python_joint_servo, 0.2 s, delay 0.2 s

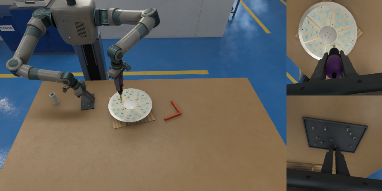R joints 71 17 -94 99 78 -57 -16, 524 118 19, -6 47 -88, -99 -12 0, 8. L joints 117 50 -122 100 105 -77 -73, 609 343 225, 0 0 -100, 89 -46 0, 35. Torso joints 677. Base. Camera 1496 468 1109, -67 2 -74, 3 100 0
right.servo_j([1.244, 0.295, -1.635, 1.727, 1.360, -0.989, -0.279])
right.gripper.move(0.008)
left.servo_j([2.043, 0.868, -2.122, 1.748, 1.832, -1.345, -1.279])
left.gripper.move(0.035)
torso.move(0.677)
base.move(0.000, 0.000, 0.000)

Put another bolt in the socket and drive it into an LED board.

right.servo_j([1.241, 0.294, -1.636, 1.723, 1.363, -0.989, -0.283])
right.gripper.move(0.000)
left.servo_j([2.044, 0.868, -2.121, 1.747, 1.834, -1.347, -1.280])
left.gripper.move(0.000)
